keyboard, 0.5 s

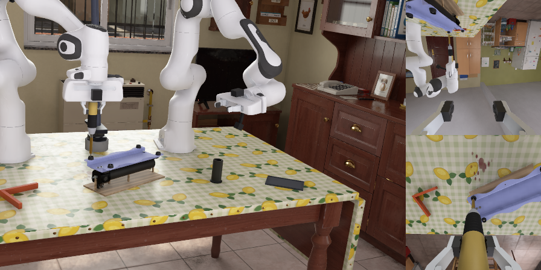R -339 422 1700, -1 100 -1, 90 1 45, 31. L 115 394 1820, -80 17 -58, 59 0 -81, 56. Camera 699, 2 27 96, 100 -9 0

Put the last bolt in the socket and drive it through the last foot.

R> f5 x31
